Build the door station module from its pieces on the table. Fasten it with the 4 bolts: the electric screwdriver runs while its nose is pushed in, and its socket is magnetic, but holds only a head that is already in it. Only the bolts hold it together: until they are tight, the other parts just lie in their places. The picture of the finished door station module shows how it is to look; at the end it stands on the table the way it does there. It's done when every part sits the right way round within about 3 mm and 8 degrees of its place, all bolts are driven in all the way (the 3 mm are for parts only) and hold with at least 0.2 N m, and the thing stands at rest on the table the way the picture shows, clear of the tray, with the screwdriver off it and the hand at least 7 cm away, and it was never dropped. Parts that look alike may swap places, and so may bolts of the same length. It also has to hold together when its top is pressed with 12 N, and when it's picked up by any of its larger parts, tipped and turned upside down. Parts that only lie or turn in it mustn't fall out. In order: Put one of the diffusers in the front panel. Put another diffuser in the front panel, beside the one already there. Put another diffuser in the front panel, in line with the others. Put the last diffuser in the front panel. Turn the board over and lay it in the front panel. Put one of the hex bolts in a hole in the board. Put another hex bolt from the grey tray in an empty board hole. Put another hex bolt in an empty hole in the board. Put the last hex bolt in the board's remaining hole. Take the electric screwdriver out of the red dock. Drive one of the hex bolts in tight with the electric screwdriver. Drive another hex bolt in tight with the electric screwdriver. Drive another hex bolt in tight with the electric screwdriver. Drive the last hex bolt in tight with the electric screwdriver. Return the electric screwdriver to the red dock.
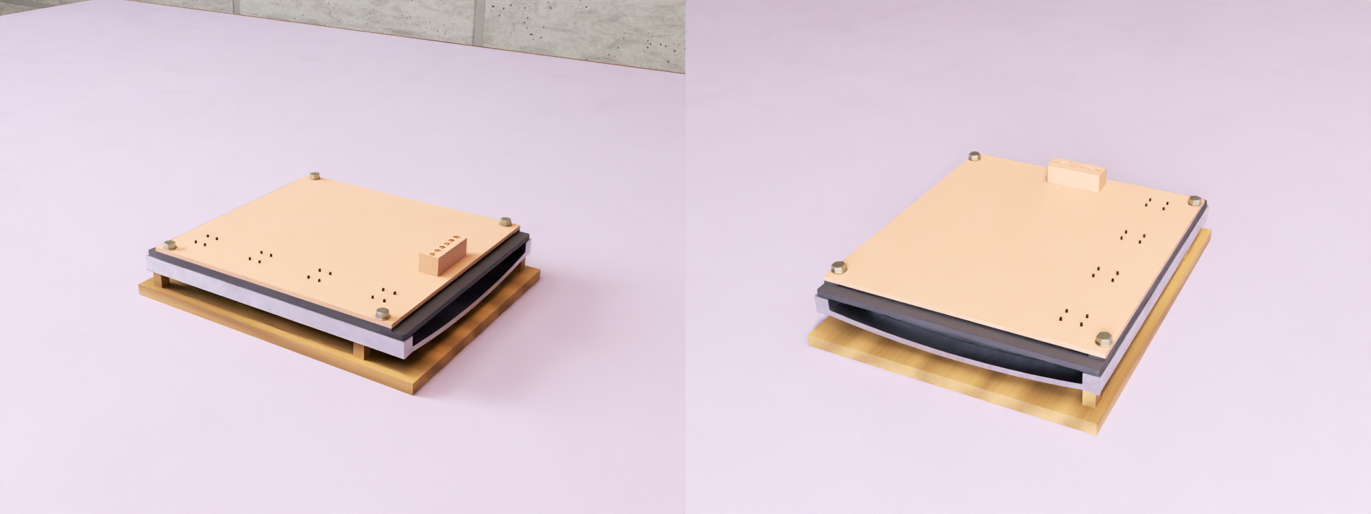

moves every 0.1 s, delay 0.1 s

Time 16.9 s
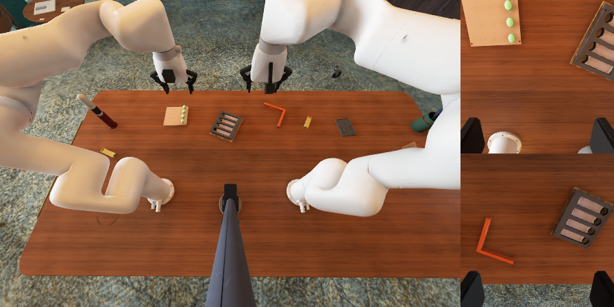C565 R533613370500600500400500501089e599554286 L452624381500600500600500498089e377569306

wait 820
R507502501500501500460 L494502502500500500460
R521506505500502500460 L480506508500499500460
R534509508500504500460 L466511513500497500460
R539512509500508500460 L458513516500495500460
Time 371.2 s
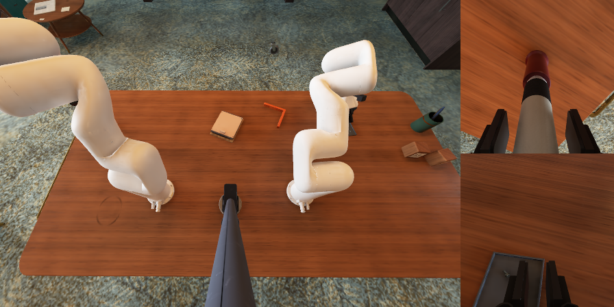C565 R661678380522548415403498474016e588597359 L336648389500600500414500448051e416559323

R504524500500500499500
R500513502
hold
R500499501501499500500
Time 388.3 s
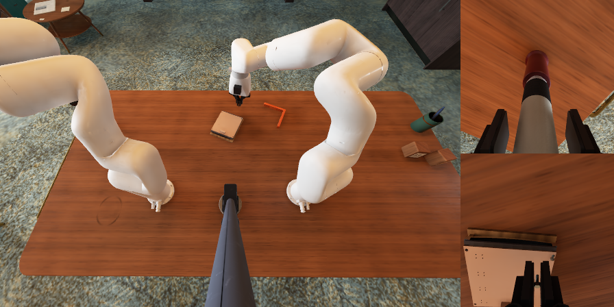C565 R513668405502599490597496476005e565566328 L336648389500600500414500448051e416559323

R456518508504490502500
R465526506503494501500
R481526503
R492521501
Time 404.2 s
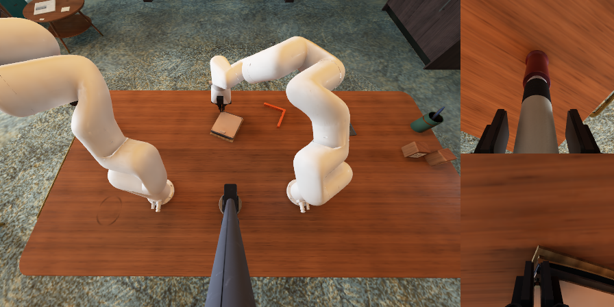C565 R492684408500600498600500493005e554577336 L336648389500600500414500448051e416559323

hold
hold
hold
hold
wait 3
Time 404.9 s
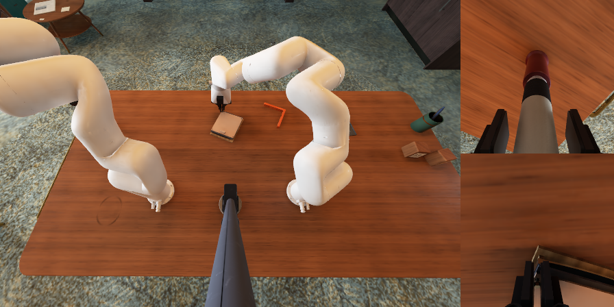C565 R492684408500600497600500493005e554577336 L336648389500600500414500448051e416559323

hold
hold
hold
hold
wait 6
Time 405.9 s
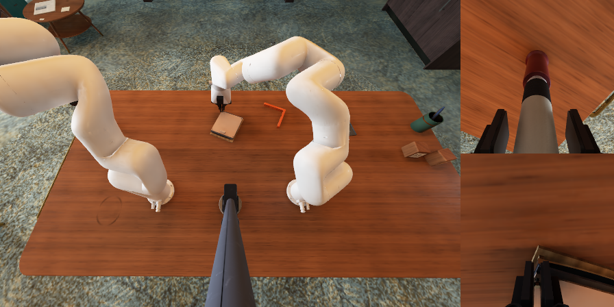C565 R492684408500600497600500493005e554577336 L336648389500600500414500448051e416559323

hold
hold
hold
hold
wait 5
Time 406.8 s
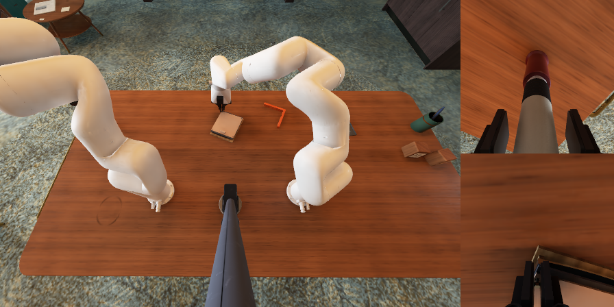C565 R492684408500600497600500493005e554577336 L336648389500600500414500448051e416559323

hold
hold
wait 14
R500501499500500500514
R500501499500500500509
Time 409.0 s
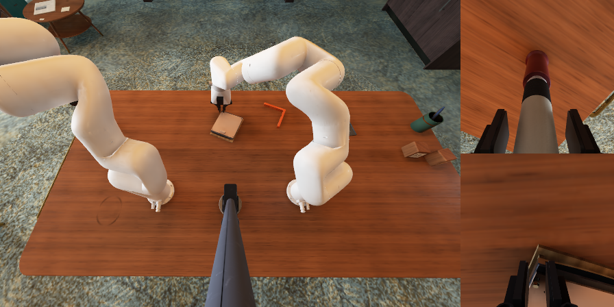C565 R492684408500600497600500493015e554577336 L336648389500600500414500448051e416559323

R501485502
R506475501501501500500
R514469498500502499504
R528471496499504498500
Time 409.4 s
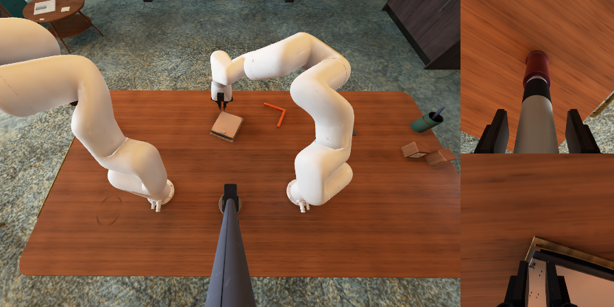C565 R493676408500600498600500493015e556574334 L336648389500600501414500448051e416559323

R542477494498507497500
R550486493497511495496
R553492491497513493500
R553495491497516491500
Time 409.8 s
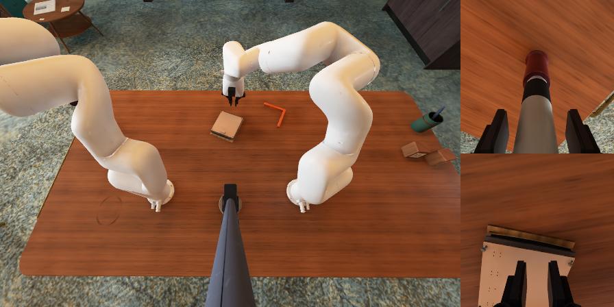C565 R511668405505600495598494480019e563566327 L336648389500600500414500448051e416559323

R552497491497518489500
R552498492497519488500
R552500492498519488500
R552501492499519488500
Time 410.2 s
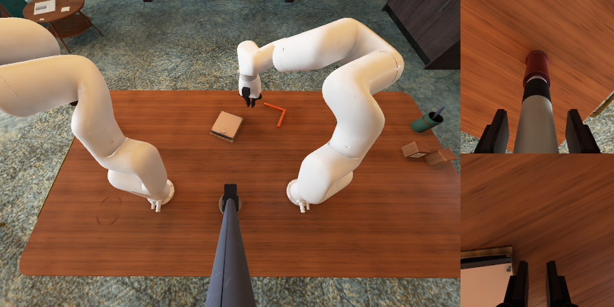C565 R534667401518598488587479456016e568562323 L336648389500600500414500448051e416559323

R552502491500518487500
R553501491500518487500
R552501491500518487500
R551501492501517487500
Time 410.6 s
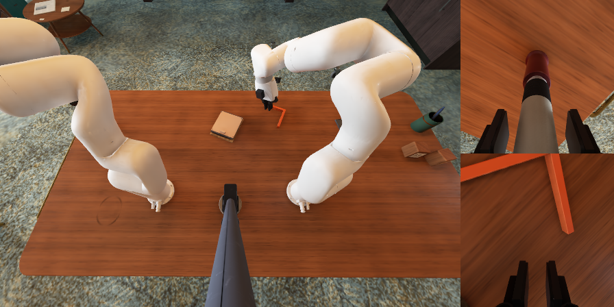C565 R557667397531593481567464435016e571560320 L336648389500600501414500448051e416559323

R552503491502517486500
R552502491503517486500
R550501491504516486500
R551501492504516485500
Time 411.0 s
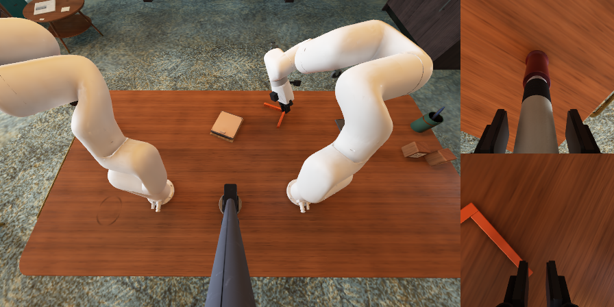C565 R579668393543587474540456419016e574559319 L336648389500600501414500448051e416559323

R551502491504516485500
R550502491505515485500
R553501491506515485500
R552501491506514484500
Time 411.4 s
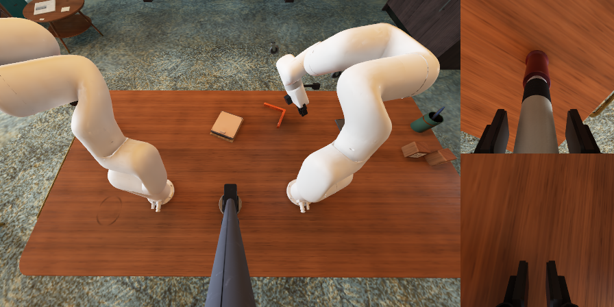C565 R601669389554578468509457410016e576560320 L336648389500600501414500448051e416559323

R552501491506514484500
R551502491507513484500
R552501492508512484500
R550503491508511483500
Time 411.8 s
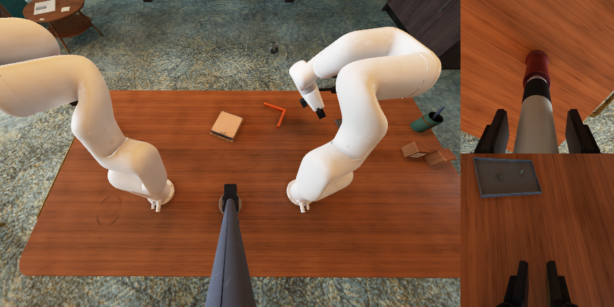C565 R624669385564567463481467408016e577561323 L336648389500600501414500448051e416559323

R551504491508511483500
R552505492508511484500
R550506493508509485500
R550510493508507487500
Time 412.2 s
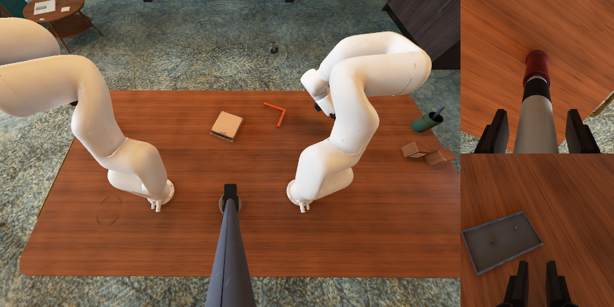C565 R646670381572555458459485410016e578564330 L336648389500600500414500448051e416559323

R550515491506505489500
R544520493504503493500
R536528494503502495500
R521528497
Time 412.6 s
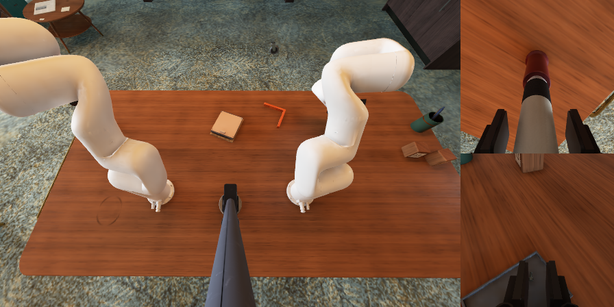C565 R666678377576548456451498413016e580571340 L336648389500600500414500448051e416559323

R508526499
R501516502
hold
hold
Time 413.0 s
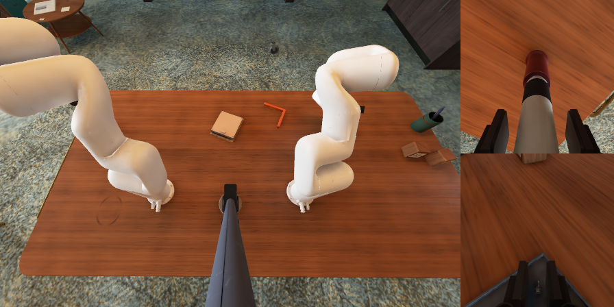C565 R670686376577547456450499413016e581578347 L336648389500600500414500448051e416559323

hold
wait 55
R499501500500500500496
R498503500
R498504500
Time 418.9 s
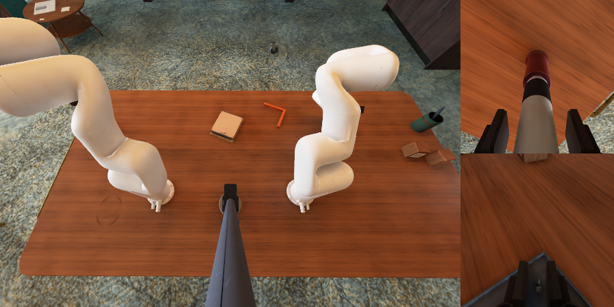C565 R670686376577547456451499413016e581578347 L336648389500600500414500448051e416559323

R499504500500500500506
R500504500
R500504500
R501503500
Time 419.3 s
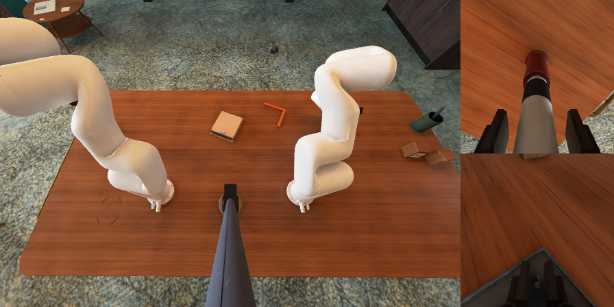C565 R669688376577547456451499413012e581579348 L336648389500600500414500448051e416559323

R501503500
R500500500
hold
hold
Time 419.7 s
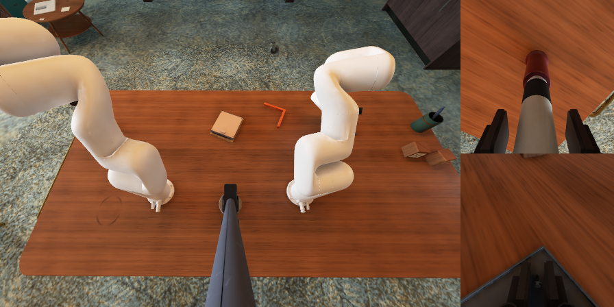C565 R670689376577547456451499413012e581579348 L336648389500600500414500448051e416559323

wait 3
R500500500500500500488
R501500499
hold
hold
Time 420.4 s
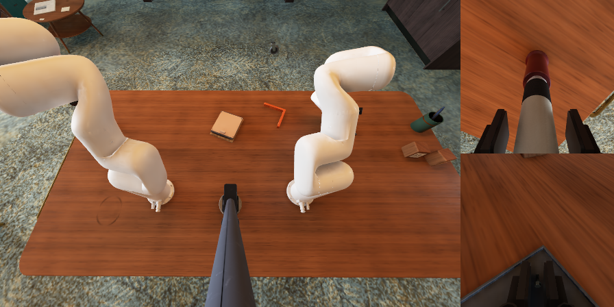C565 R670689376577547456451499413009e581579348 L336648389500600500414500448051e416559323

hold
hold
hold
hold
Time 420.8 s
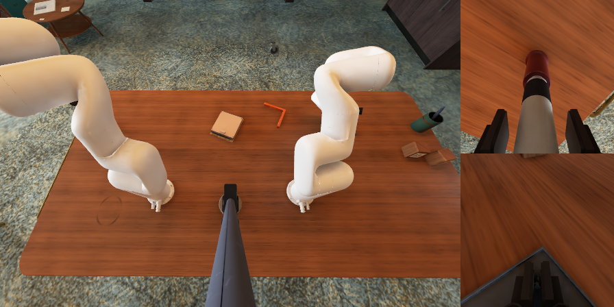C565 R670689376577547456451499413006e581579348 L336648389500600500414500448051e416559323

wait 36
R500498500
R500492501
R499483502
R494472503
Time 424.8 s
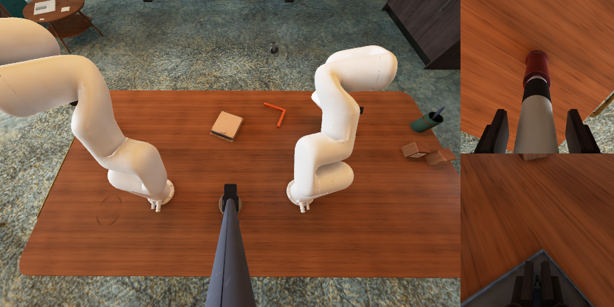C565 R670686377577547457451500413006e581578347 L336648389500600500414500448051e416559323

R485465504500500501500
R472467510501500503500
R462474511502501505500
R452481514503500506500
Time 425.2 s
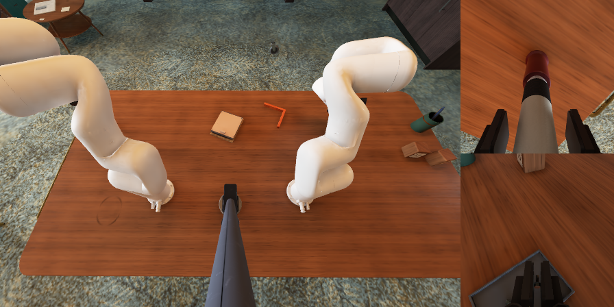C565 R661673379575550457451499413006e580570338 L336648389500600501414500448051e416559323

R449486515503500508500
R448492515503500510500
R450494516504500510500
R448497515504500511500
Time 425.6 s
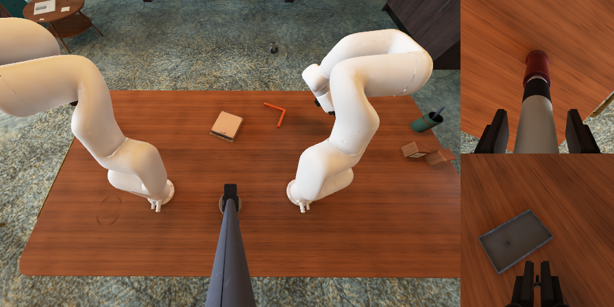C565 R640668386569561461452498412006e578564329 L336648389500600501414500448051e416559323

R447499515505500511500
R448500514505500511500
R447500513505500511500
R447500509505500511500
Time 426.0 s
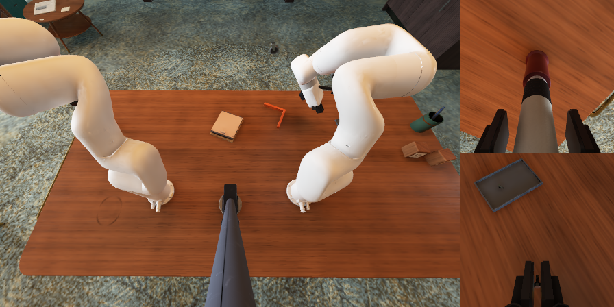C565 R618667392559574467453497412006e576561325 L336648389500600500414500448051e416559323

R446499507505500511500
R446500505505499511500
R446500502505499511500
R446500498505499511500
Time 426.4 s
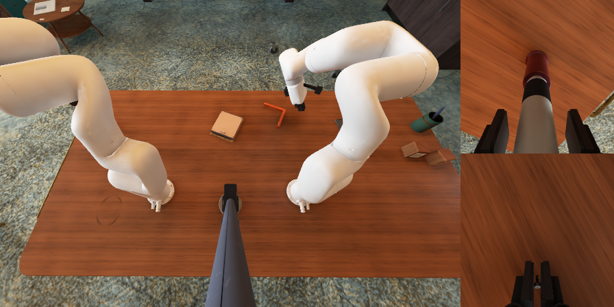C565 R594667395546585474455497411006e575560321 L336648389500600500414500448051e416559323

R446500494505500511500
R449499491505500511500
R448499487505499511500
R450499485505499510500
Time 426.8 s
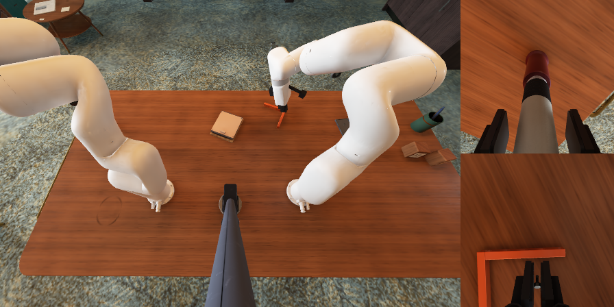C565 R571667392533593481456497410006e575558315 L336648389500600500414500448051e416559323

R450499482505499511500
R451499479505499511500
R452499477505499511500
R453500475505499511500
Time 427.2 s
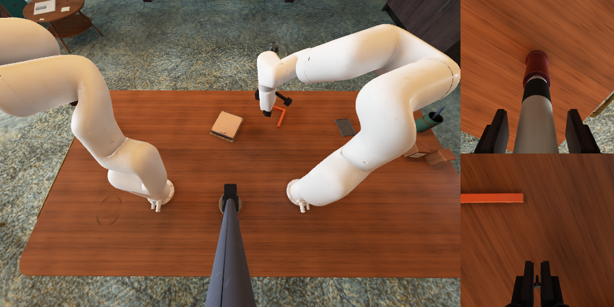C565 R550667384519598488458497409006e577555307 L336648389500600500414500448051e416559323

R452501475506499511500
R453503474505499510500
R456504474504500509500
R455508475504500507500
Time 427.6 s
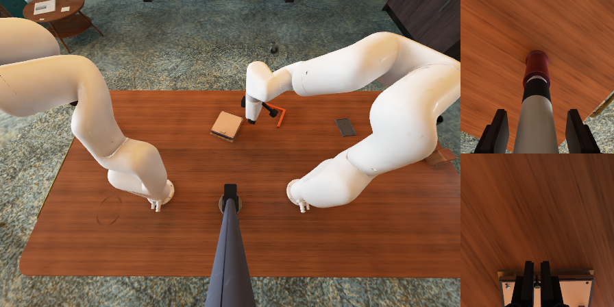C565 R529667374504600496459498409006e579554301 L336648389500600500414500448051e416559323

R456514476503499505500
R465521480502499504500
R475527484
R487526492
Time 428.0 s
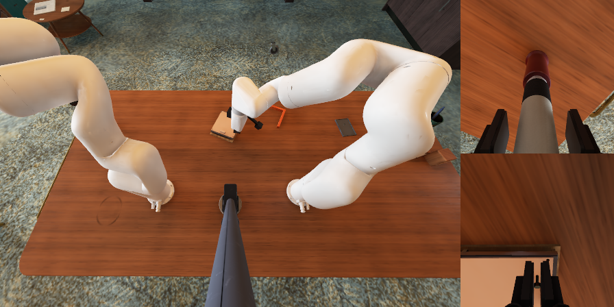C565 R512674364498600500460499408006e576554301 L336648389500600500414500448051e416559323

R496520498
R500511500
hold
hold
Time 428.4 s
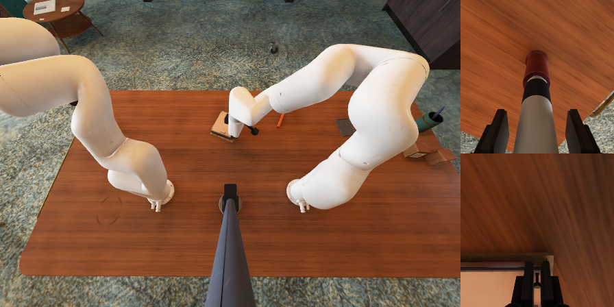C565 R510681363497600501460499408006e571556305 L336648389500600501414500448051e416559323

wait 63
R499501500
R499502500
R499503500
hold
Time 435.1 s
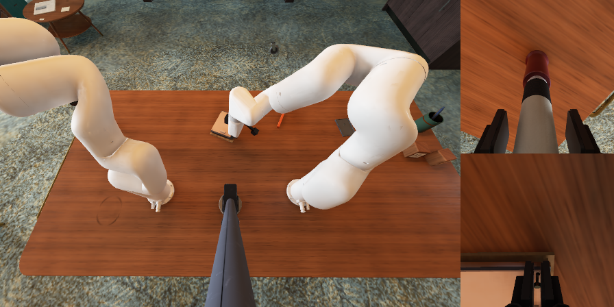C565 R510681363497600500460499408006e571556306 L336648389500600500414500448051e416559323

R499502500
R499502501
R499503500
hold
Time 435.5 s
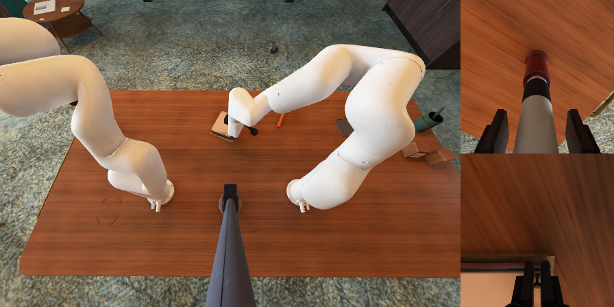C565 R510683363497600500460499408006e570556306 L336648389500600500414500448051e416559323

R499502500
hold
R499502501
hold
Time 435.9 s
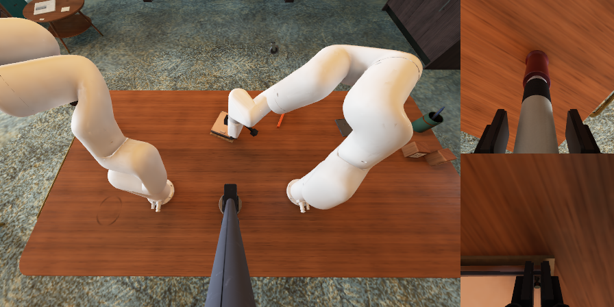C565 R510683363497600500460499408006e569556307 L336648389500600500414500448051e416559323

hold
hold
R498501501
hold
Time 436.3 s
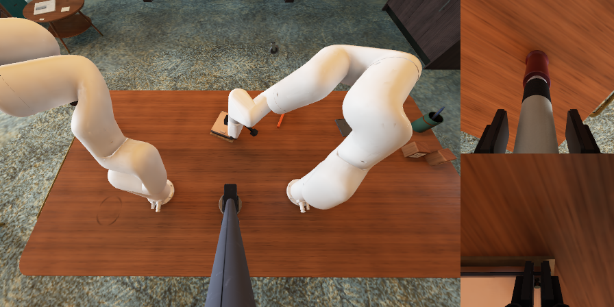C565 R510684363497600500460499408006e569556307 L336648389500600500414500448051e416559323

hold
hold
hold
hold
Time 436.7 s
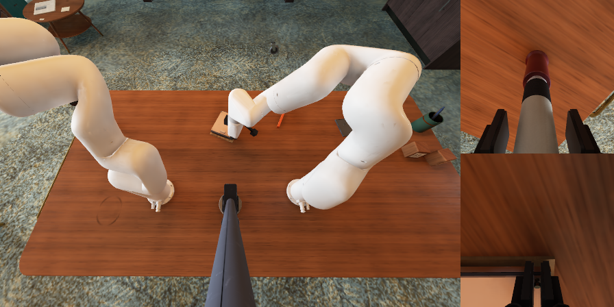C565 R510684363497600500460499408006e569556307 L336648389500600500414500448051e416559323

hold
hold
hold
hold
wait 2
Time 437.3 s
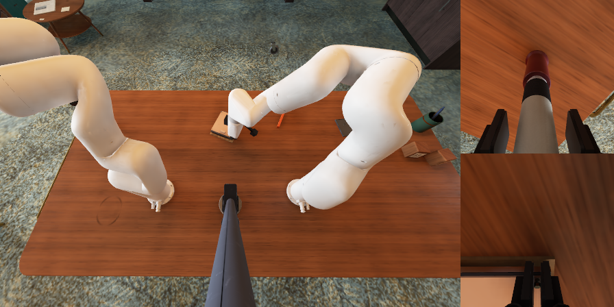C565 R510684363497600500460499408006e569556307 L336648389500600500414500448051e416559323

hold
hold
hold
hold
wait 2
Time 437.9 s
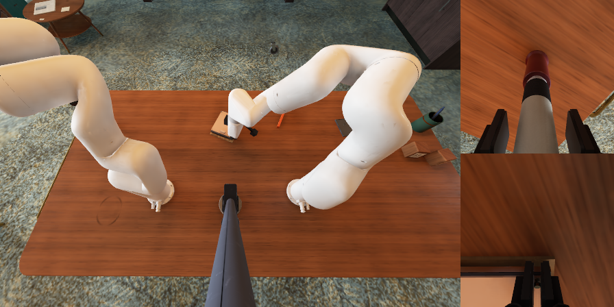C565 R510684363497600500460499408006e569556307 L336648389500600500414500448051e416559323

hold
hold
hold
hold
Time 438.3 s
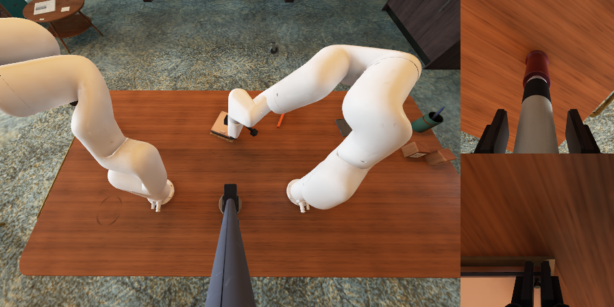C565 R510684363497600500460499408006e569556307 L336648389500600500414500448051e416559323

hold
hold
hold
hold
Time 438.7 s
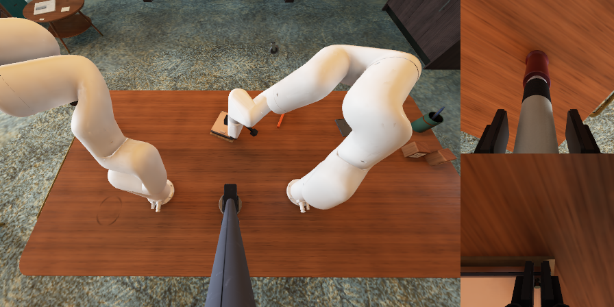C565 R510684363497600500460499408006e569556307 L336648389500600500414500448051e416559323

hold
hold
hold
hold
hold
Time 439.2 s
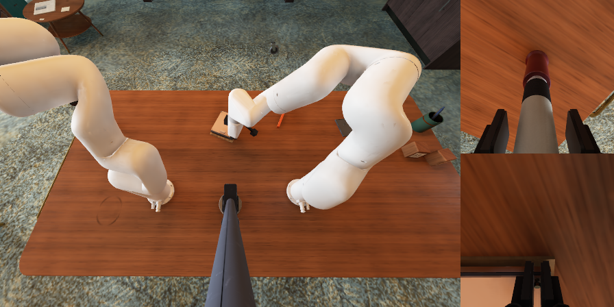C565 R510684363497600500460499408006e569556307 L336648389500600500414500448051e416559323

hold
hold
hold
hold
hold
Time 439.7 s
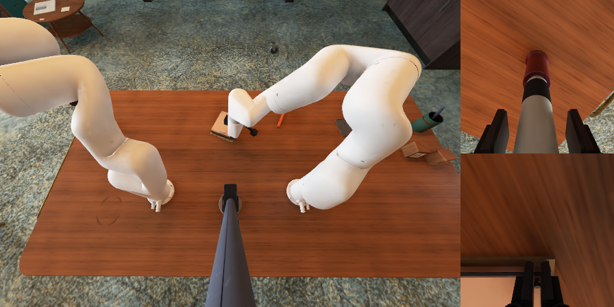C565 R510684363497600500460499408006e569556307 L336648389500600500414500448051e416559323

hold
hold
hold
hold
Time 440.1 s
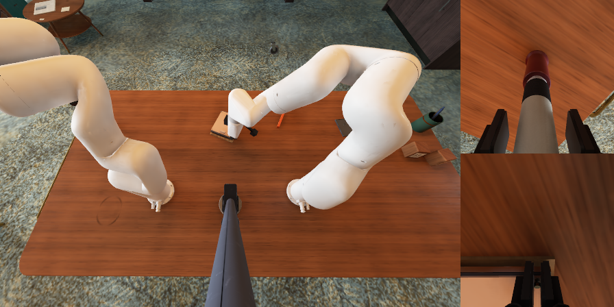C565 R510684363497600500460499408006e569556307 L336648389500600500414500448051e416559323

hold
hold
hold
hold
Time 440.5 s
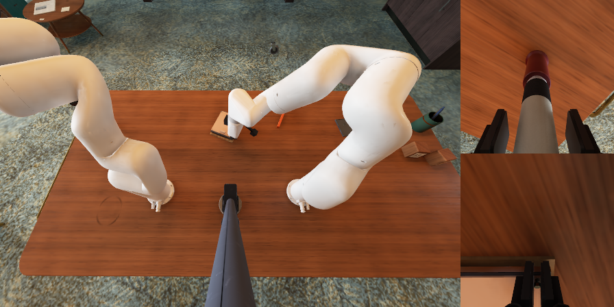C565 R510684363497600500460499408006e569556307 L336648389500600500414500448051e416559323

hold
hold
hold
hold
